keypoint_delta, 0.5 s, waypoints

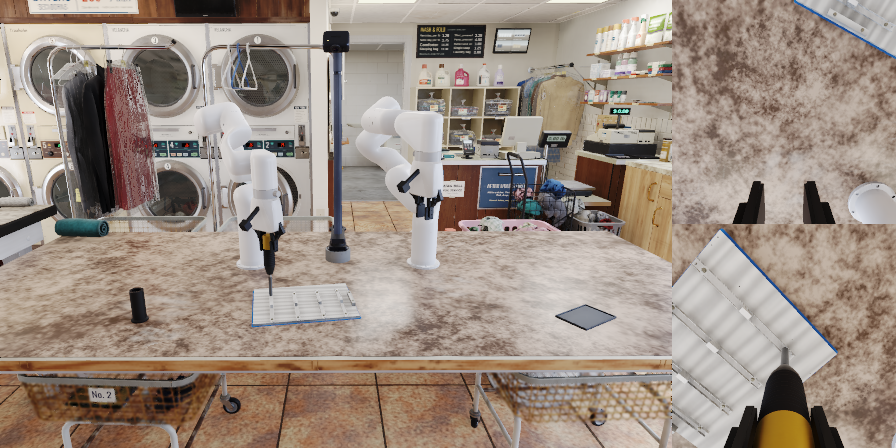R -211 441 1348, 1 100 1, -82 1 57, 35. L 265 327 1317, 0 100 0, -58 0 82, 26. Camera 627, 0 27 96, 100 0 0

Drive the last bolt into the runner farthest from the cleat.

R501485500469500520527499480 L500500500502499496497499503
